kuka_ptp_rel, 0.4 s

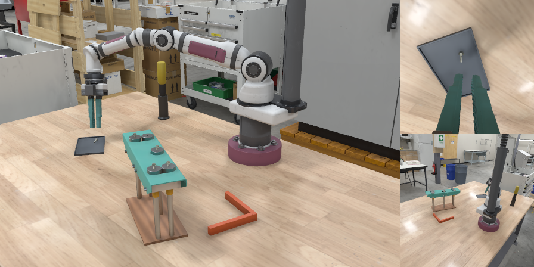R joints 63 71 38 -11 93 -128, 312 -452 70, 21 22 -95, -55 83 7, 12. Camera 1021 874 600, -62 -69 -36, -74 67 -2

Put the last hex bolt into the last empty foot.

PTP_REL {A1 0.29, A2 2.63, A3 -0.46, A4 0.97, A5 -4.22, A6 -1.53}
